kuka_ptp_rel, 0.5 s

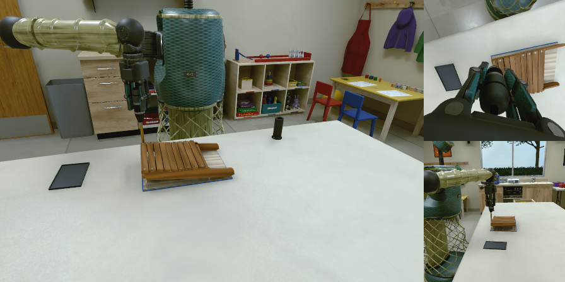R joints 103 55 87 126 101 91 89, 581 -181 226, 0 0 -100, 31 95 0, 35. Torso joints 579. Base. Camera 1463 4 517, -89 8 -45, 8 100 2

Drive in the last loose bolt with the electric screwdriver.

PTP_REL {A1 -1.11, A2 0.06, A3 1.29, A4 0.09, A5 -0.28, A6 0.67, A7 0.19}
GRIP(25.3)
SET_torso({t1 1.3})
